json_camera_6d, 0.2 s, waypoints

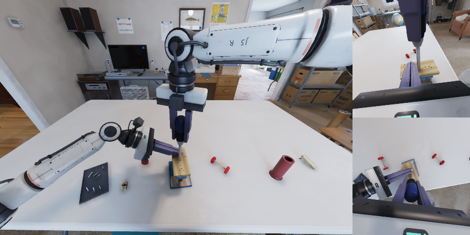R 14 63 394, 0 84 54, 94 19 -30, 30. L 9 142 477, 87 37 33, 10 54 -84, 2. Base. Camera 497, 0 -84 -54
{"right": {"position": [0.014, 0.063, 0.394], "rotation": [0.353, -0.507, 0.787, 0.936, 0.190, -0.297], "gripper": 0.030}, "left": {"position": [0.009, 0.142, 0.477], "rotation": [0.486, -0.759, -0.432, 0.095, 0.538, -0.838], "gripper": 0.002}, "base": [0.000, 0.000, 0.000]}

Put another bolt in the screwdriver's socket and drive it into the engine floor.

{"right": {"position": [0.015, 0.068, 0.397], "rotation": [0.348, -0.504, 0.790, 0.937, 0.185, -0.295], "gripper": 0.000}, "left": {"position": [0.009, 0.144, 0.478], "rotation": [0.490, -0.759, -0.429, 0.095, 0.536, -0.839], "gripper": 0.000}, "base": [0.000, 0.000, -0.001]}
